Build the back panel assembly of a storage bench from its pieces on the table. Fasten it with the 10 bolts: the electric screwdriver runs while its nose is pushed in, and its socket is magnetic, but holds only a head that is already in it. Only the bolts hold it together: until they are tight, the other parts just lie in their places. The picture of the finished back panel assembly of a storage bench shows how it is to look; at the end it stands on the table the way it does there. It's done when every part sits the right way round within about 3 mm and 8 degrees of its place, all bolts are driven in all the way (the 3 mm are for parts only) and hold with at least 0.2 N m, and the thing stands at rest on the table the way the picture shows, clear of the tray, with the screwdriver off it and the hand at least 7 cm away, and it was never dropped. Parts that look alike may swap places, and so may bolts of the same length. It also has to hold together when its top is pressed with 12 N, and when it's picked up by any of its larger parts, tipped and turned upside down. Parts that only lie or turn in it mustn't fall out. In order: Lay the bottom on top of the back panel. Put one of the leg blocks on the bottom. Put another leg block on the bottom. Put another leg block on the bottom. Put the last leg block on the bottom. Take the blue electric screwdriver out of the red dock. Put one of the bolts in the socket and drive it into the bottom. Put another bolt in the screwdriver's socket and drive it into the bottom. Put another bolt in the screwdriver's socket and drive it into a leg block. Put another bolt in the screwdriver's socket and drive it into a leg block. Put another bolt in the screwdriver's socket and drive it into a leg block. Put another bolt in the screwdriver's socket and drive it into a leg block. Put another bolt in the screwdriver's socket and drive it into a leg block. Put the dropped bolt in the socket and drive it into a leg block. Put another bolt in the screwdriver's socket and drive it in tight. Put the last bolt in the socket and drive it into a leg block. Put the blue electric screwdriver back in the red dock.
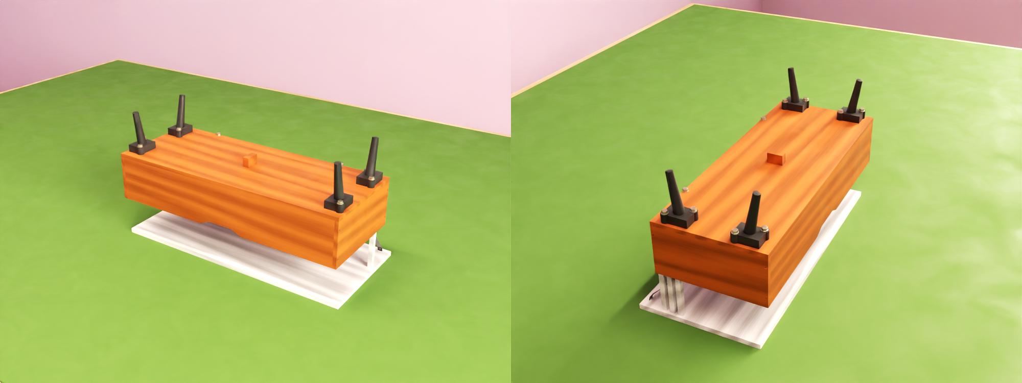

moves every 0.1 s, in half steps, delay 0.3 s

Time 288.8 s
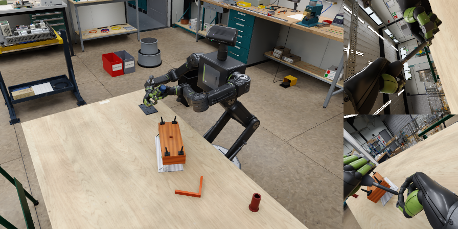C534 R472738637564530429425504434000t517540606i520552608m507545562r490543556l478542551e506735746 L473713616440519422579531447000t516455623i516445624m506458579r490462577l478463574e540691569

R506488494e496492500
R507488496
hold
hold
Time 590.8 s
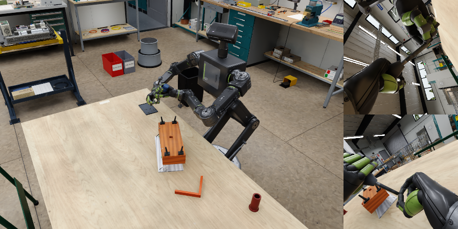C534 R474737638544527414415482450000t517541606i519550607m507545563r490543556l478542551e510724757 L474709622420495440556529422000t516457624i517447623m506458579r490462576l477464573e554709562

hold
hold
hold
hold
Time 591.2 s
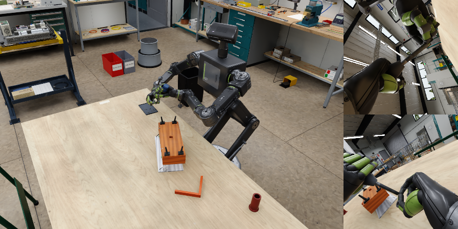C534 R474737638544527414415482450000t517541606i519550607m507545563r490543556l478542551e510724757 L474709622420495440556529422000t516457624i517447623m506458579r490462576l477464573e554709562

hold
hold
hold
hold
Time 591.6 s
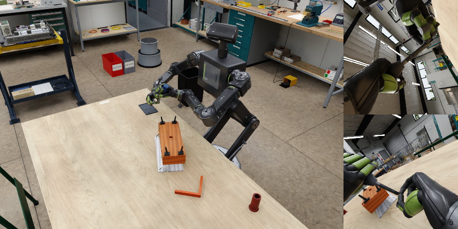C534 R474737638544527414415482450000t517541606i519550607m507545563r490543556l478542551e510724757 L474709622420495440556529422000t516457624i517447623m506458579r490462576l477464573e554709562

hold
hold
hold
hold
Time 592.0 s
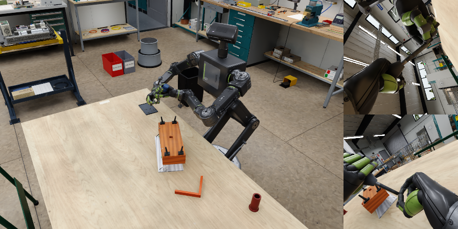C534 R474737638544527414415482450000t517541606i519550607m507545563r490543556l478542551e510724757 L474709622420495440556529422000t516457624i517447623m506458579r490462576l477464573e554709562

hold
hold
hold
hold
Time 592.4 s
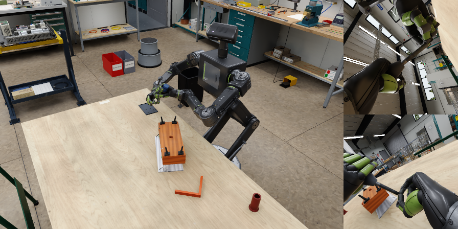C534 R474737638544527414415482450000t517541606i519550607m507545563r490543556l478542551e510724757 L474709622420495440556529422000t516457624i517447623m506458579r490462576l477464573e554709562

hold
hold
R502496496
R502502499
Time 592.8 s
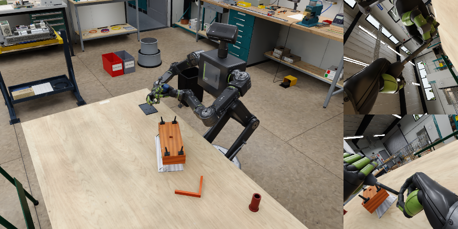C534 R474737638544527414415482450000t517541606i519550607m507545563r490543556l478542551e510724757 L474709622420495440556529422000t516457624i517447623m506458579r490462576l477464573e554709562

R502504499
R502504499i503488492
R500502500t502508494i502493494m500500502r500499502l500499501
R499500503t501500498i500503499m500499504r500498507l501498505 L504494500
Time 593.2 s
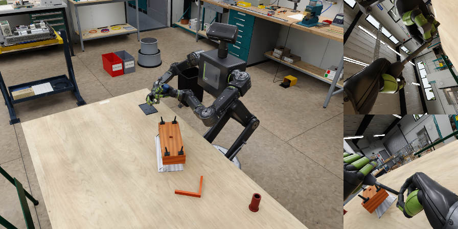C534 R474738638545527415415482450000t517541606i519550607m507545563r490543556l478542551e511725756 L474710623420495440556529422000t516457624i517447623m506458579r490462576l477464573e554709562

R493494516500498500500t500494500i499508500m499500507r500498506l501497506 L506478491e500486493
R485492530500492500500i499509501m499499506l500499507 L506464475
R484496531500474500500r500500502 L497456448501498497500
R486500527500458500500m500500502r500500502e466502474 L488456423501496495500e528452450
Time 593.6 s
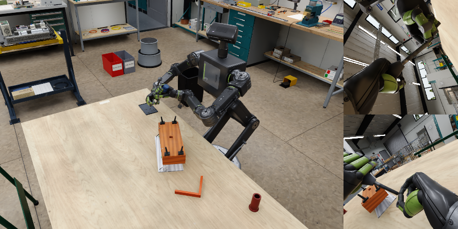C534 R474739639545527415415482450000t517541606i519551607m507544564r490542558l478540552e511726756 L474710623420494440556529422000t516457624i517447623m506458579r490462576l477464573e554709562

R488502523500450500500m500500502r500500502 L492458409500494493500
R489506521501448502500m500500502r500500502 L497462403499492491500
R493506519501446502500m500500502r500500502 L501464401498492489500e552450450
R495506519500444500500m500500502 L502468403497492490500
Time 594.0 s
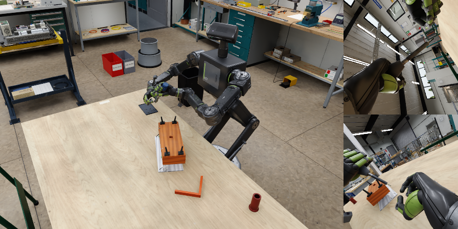C534 R471738645560526424426482436001t517535606i518559608m506543570r490541563l478539559e509726754 L473702612421496439558528423000t516457624i517447623m506458579r490462576l477464573e558702554

R497506518500444500500m500500502 L499472402497490490500e553454463
R497506518501446502500 L499474402498490489500
R497508518502446503500 L502476403497490488500
R499508517502446508500 L507482404497490488500e549462477
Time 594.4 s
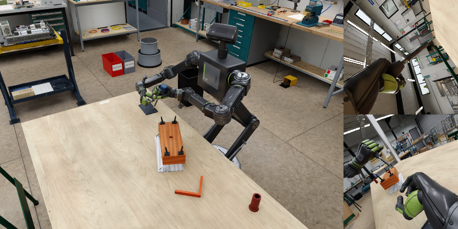C534 R469740651585526454457482411002t517535606i518560608m506543573r490541566l478539559e496727741 L472695590425499434564522427000t516457624i517447623m506458579r490462576l477464573e569692543

R499506514501450513500e455472418 L509480408498490489500
R500506512499454517500e458456432 L513484413498490489500
R499502510497460518500e458440450 L512484423498492489500
R499504510497468518500e462436465 L509492434499492491500
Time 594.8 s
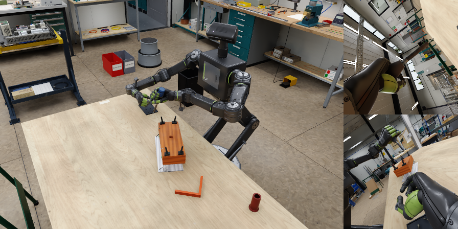C534 R468742656595528491496482402001t517535606i518560608m506543574r490541566l478540559e485724722 L472691569430503428571515431000t516457624i517447623m506458579r490462576l477464573e581683537

R499502510495472519500e468436470 L507488442498492492500
R499504510494468520500e472436466 L508490437497492490500
R500506512491464527500e478442464 L513492422498490489500
R499506514485460530500 L520494406497488488500
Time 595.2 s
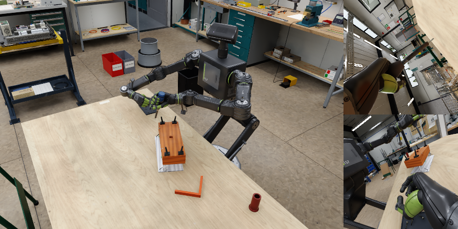C534 R467744660590540518528482406001t517535606i518560608m506543574r490541566l478540559e476712711 L474688551436507424576508436000t516457624i517447623m506458579r490462576l477464573e589677534

R500508512482458532500e490468487 L523496399495488489500
R500510512479460531500 L525504403496488486500
R499504514475462529500 L530504407496488486500
R499504514470462528500 L535508415494488487500
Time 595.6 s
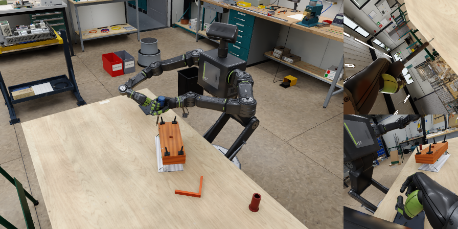C534 R465746663573558536555482418001t517535606i518560608m506543574r490541566l478540559e472700705 L477687533442509419581500442000t516457624i517447623m506458579r490462576l477464573e596672533

R499508514467464527500 L541524428494488487500e525494499
R498508513466466525500 L543532451497490490500
R500508512465466524500 L537536484499494494500
R500510512461466521500 L527540502
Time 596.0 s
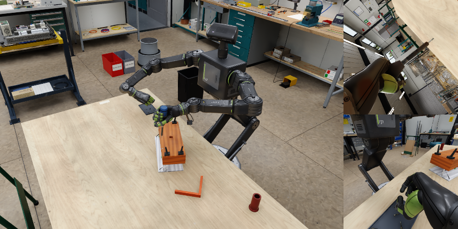C534 R464749666545579541580485442001t517535606i518560608m506543574r490541566l478540559e470695708 L483690512451511414586490450000t516457624i517447623m506458579r490462576l477464573e602671533

R498510513459468518500 L510536505
R498512513462470514500 L501534502
R499514510464474510500e508496533 L498530501
R500516507471480506500 L498520501
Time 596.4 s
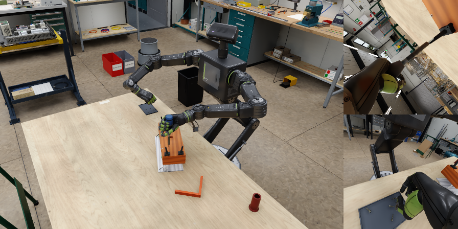C534 R462752667519595525595489469001t517535606i518560608m506543574r490541566l478540559e471693717 L491698505456511411588484454000t516457624i517447623m506458579r490462576l477464573e608673533

R501518506483490503500
R502516503494496501500
hold
R501500502
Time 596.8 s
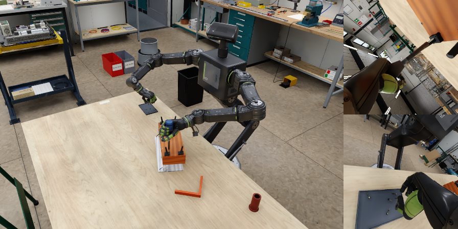C534 R462756668508600501599492493001t517535606i518560608m506543574r490541566l478540559e473693726 L491705505456511411588484454000t516457624i517447623m506458579r490462576l477464573e607677532

R501498502500500500500
hold
hold
hold
hold
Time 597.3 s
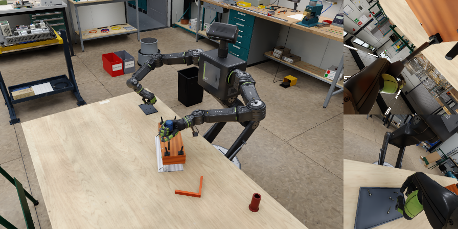C534 R461758668508600499599492494001t517535606i518560608m506543574r490541566l478540559e473694725 L491705505456511411588484454000t516457624i517447623m506458579r490462576l477464573e607677532

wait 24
L502496503
hold
hold
hold
L504498502
L504500502
L501502502
hold
L499500503
L501500502
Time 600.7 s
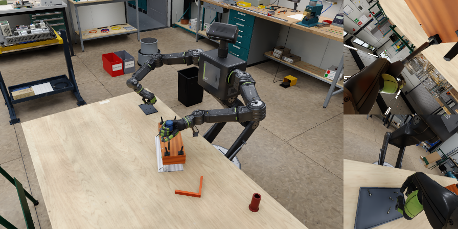C534 R461758668508600499599492494001t517535606i518560608m506543574r490541566l478540559e473694725 L491706505456511411588484454000t516457624i517447623m506458579r490462576l477464573e607677532

hold
R501500502
hold
hold
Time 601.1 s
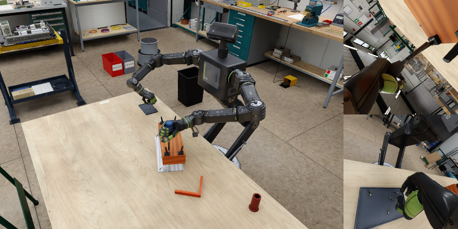C534 R461758668508600499600492494001t517535606i518560608m506543574r490541566l478540559e473693725 L491706506456511411588484454000t516457624i517447623m506458579r490462576l477464573e607678532

hold
hold
hold
hold
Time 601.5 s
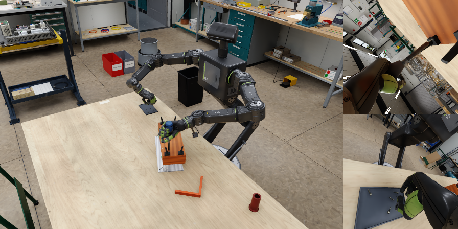C534 R461758668508600499599492494001t517535606i518560608m506543574r490541566l478540559e473694725 L491707505456511411588484454000t516457624i517447623m506458579r490462576l477464573e607678532

hold
hold
hold
hold
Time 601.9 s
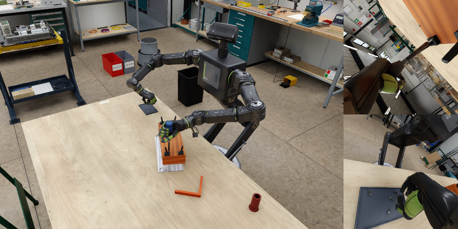C534 R461758668508600499600492494001t517535606i518560608m506543574r490541566l478540559e473694725 L491707505456511411588484454000t516457624i517447623m506458579r490462576l477464573e607678532

hold
hold
hold
hold
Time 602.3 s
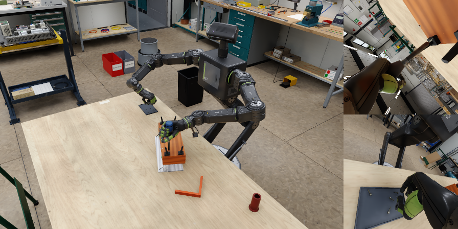C534 R461758668508600499599492494001t517535606i518560608m506543574r490541566l478540559e473694725 L491707505456511411588484454000t516457624i517447623m506458579r490462576l477464573e607678532

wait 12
L501498502
L502502503
L502504503
L503504501
L503504501
L501502502
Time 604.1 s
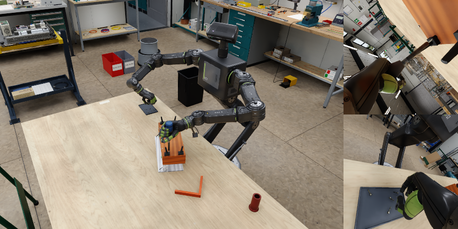C534 R461758668508600499599492494001t517535606i518560608m506543574r490541566l478540559e473694725 L491707506456511411588484454000t516457624i517447623m506458579r490462576l477464573e607678532

L501500502
L501502502
L501504502
hold
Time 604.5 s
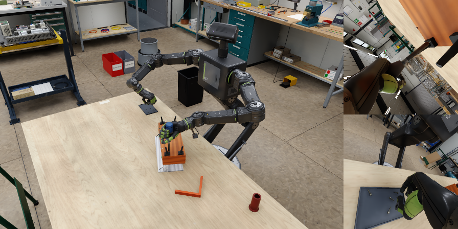C534 R461758668508600499600492494001t517535606i518560608m506543574r490541566l478540559e473694725 L491709506456511411588484454000t516457624i517447623m506458579r490462576l477463573e607679532

L501506502
hold
hold
L503504501
hold
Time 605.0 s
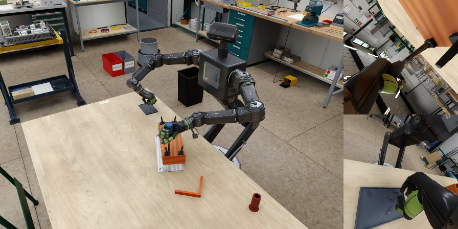C534 R461758668508600499599492494001t517535606i518560608m506543574r490541566l478540559e473694725 L491709505456512411588484454000t516457624i517447623m506458579r490462576l477464573e606679532

L501506502
L502506503
L502504503
hold
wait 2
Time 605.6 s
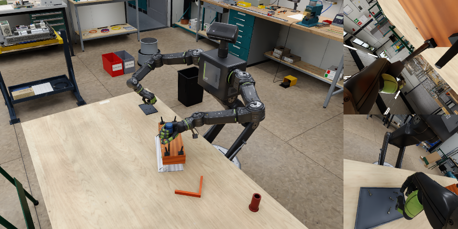C534 R461758668508600499599492494001t517535606i518560608m506543574r490541566l478540559e473694725 L491709505456512411588484454000t516457624i517447623m506458579r490462576l477464573e606679532

hold
hold
hold
L502506503
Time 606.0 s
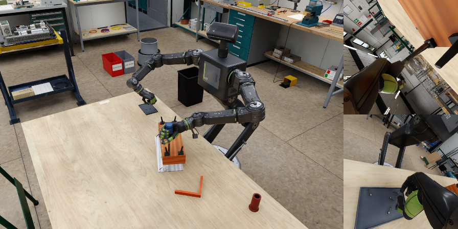C534 R461758668508600499600492494001t517535606i518560608m506543574r490541566l478540559e473694725 L491709505456512411588484454000t516457624i517447623m506458579r490462576l477464573e606679532

hold
hold
hold
hold
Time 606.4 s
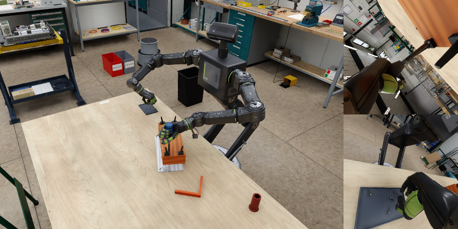C534 R461758668508600499600492494001t517535606i518560608m506543574r490541566l478540559e473694725 L491709505456512411588484454000t516457624i517447623m506458579r490462576l477464573e606679532

hold
L503506501
hold
hold
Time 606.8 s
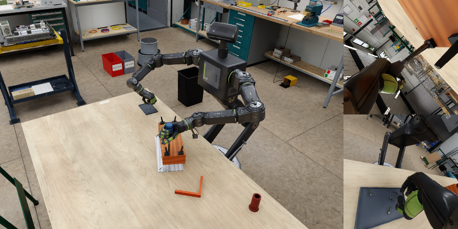C534 R461758668508600499600492494001t517535606i518560608m506543574r490541566l478540559e473694725 L491709505456512411588484454000t516457624i517447623m506458579r490462576l477464573e606679532

L501506502
hold
L502506503
hold
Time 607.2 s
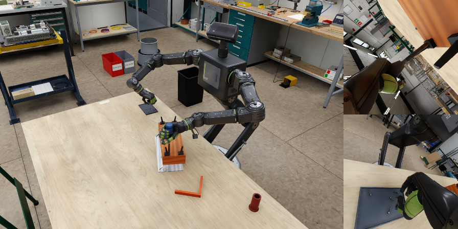C534 R461758668508600499599492494001t517535606i518560608m506543574r490541566l478540559e473694725 L491710505456512411588484454000t516457624i517447623m506458579r490462576l477464573e606679532

L502506503
hold
hold
L501506502
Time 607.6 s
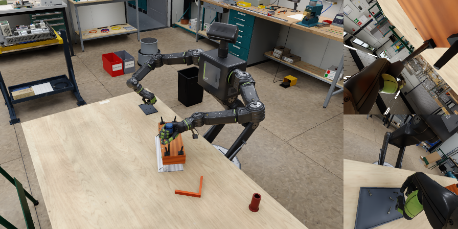C534 R461758668508600499599492494001t517535606i518560608m506543574r490541566l478540559e473694725 L491710505456512411588484454000t516457624i517447623m506458579r490462576l477464573e606679532

hold
hold
hold
hold
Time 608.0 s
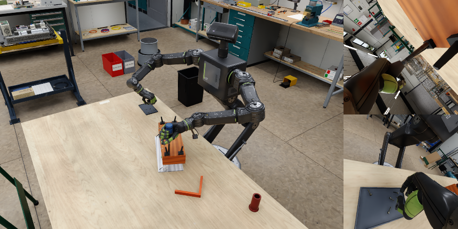C534 R461758668508600499600492494001t517535606i518560608m506543574r490541566l478540559e473694725 L491710505456512411588484454000t516457624i517447623m506458579r490462576l477464573e606680532

L502506503
hold
hold
hold
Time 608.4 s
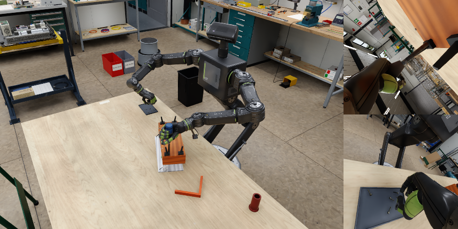C534 R461758668508600499600492494001t517535606i518560608m506543574r490541566l478540559e473694725 L491710505456512411588484454000t516457624i517447623m506458579r490462576l477464573e606680532

hold
L504504502
hold
L502506503
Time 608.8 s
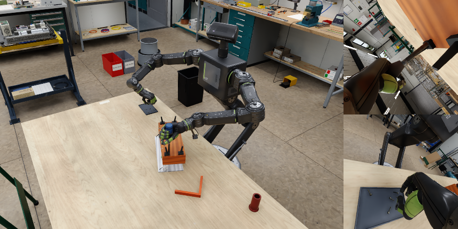C534 R461758668508600499600492494001t517535606i518560608m506543574r490541566l478540559e473694725 L491710505456512411588484454000t516457624i517447623m506458579r490462576l477464573e606680532

hold
hold
L501506502
hold
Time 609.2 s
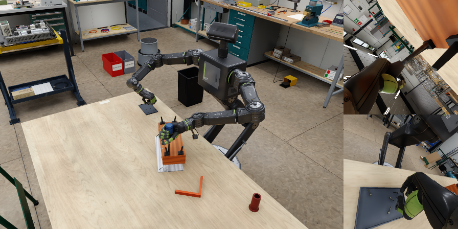C534 R461758668508600499600492494001t517535606i518560608m506543574r490541566l478540559e473694725 L491710505456512411588484454000t516457624i517447623m506458579r490462576l477464573e606680532

hold
hold
L502506503
hold
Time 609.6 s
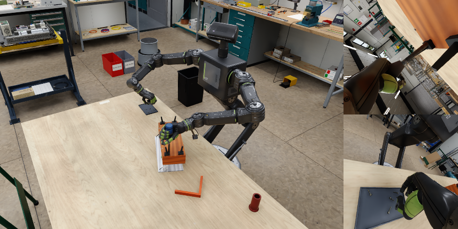C534 R461758668508600499600492494001t517535606i518560608m506543574r490541566l478540559e473694725 L491710505456512411588484454000t516457624i517447623m506458579r490462576l477464573e606680532

hold
hold
L502506503
hold
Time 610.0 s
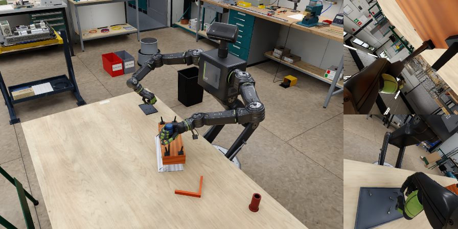C534 R461758668508600499599492494001t517535606i518560608m506543574r490541566l478540559e473694725 L491711505456512411588484454000t516457624i517447623m506458579r490462576l477464573e606680532

hold
hold
hold
hold
